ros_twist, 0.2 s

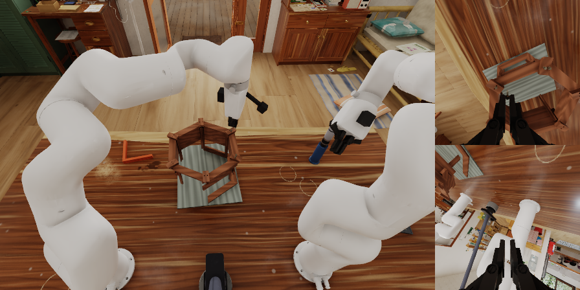R 334 -408 278, -61 52 -60, -34 -85 -40, 8. L 468 -80 277, 0 0 -100, -94 34 0, 6. Camera -83 -3 804, 64 -2 -77, -4 -100 0

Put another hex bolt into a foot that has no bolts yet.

right_twist: {linear: {x: -0.056, y: -0.150, z: -0.031}, angular: {x: 0.04, y: -0.49, z: 0.52}}
right_gripper: {position: 0.009}
left_twist: {linear: {x: 0.117, y: 0.044, z: -0.062}, angular: {x: -0.03, y: -0.02, z: -0.71}}
left_gripper: {position: 0.000}
